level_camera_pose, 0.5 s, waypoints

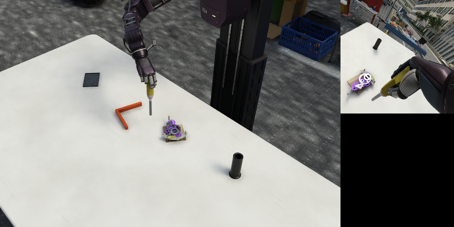R -70 914 1200, 11 99 -8, 39 -12 -91, 21, tips 12 13 104, 20 45 105, 4 47 105, -8 36 47, -18 35 42. Base. Camera 1164, 0 66 75, 100 -1 0
R483728550511599492539488409021t500500500i500500500m500500500r500500500l500500500 B500500500

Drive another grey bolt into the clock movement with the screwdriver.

R441732557508599489512488401006t501513498i499497499m500491496l500499501
